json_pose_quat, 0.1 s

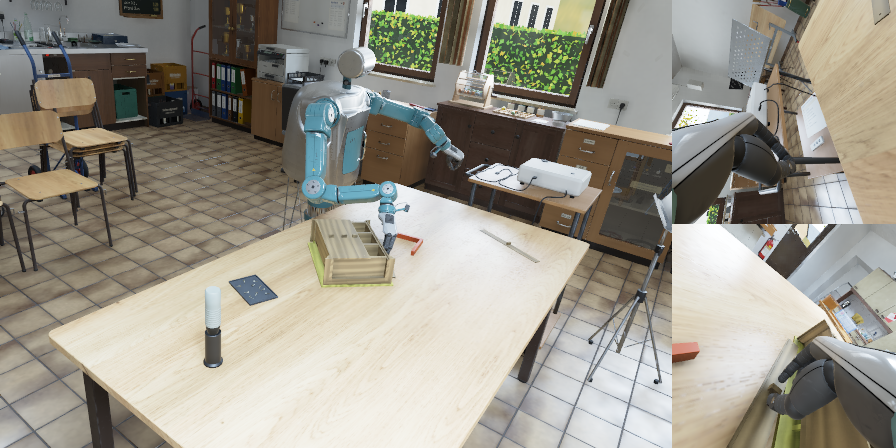R 471 -441 28, -5 -10 -99, 45 -89 7, 11, tips 15 29 124, 15 66 125, 6 44 74. L 544 279 181, -8 50 -86, -97 -25 -6, 0, tips 15 -43 123, 17 -50 124, 7 -45 63. Base. Camera 887 -2039 841, -33 85 -40, 91 40 10
{"right": {"position": [0.471, -0.441, 0.028], "rotation": [0.046, 0.971, 0.232, -0.035], "gripper": 0.011, "thumb": [0.015, 0.029, 0.124], "index": [0.015, 0.066, 0.125], "middle": [0.006, 0.044, 0.074]}, "left": {"position": [0.544, 0.279, 0.181], "rotation": [0.183, -0.768, 0.584, 0.189], "gripper": 0.000, "thumb": [0.015, -0.043, 0.123], "index": [0.017, -0.050, 0.124], "middle": [0.007, -0.045, 0.063]}, "base": [0.000, 0.000, 0.000]}

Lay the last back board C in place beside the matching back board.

{"right": {"position": [0.468, -0.442, 0.025], "rotation": [0.046, 0.971, 0.233, -0.034], "thumb": [0.016, 0.029, 0.124], "index": [0.015, 0.065, 0.125]}, "left": {"thumb": [0.016, -0.048, 0.121], "index": [0.018, -0.044, 0.121]}}
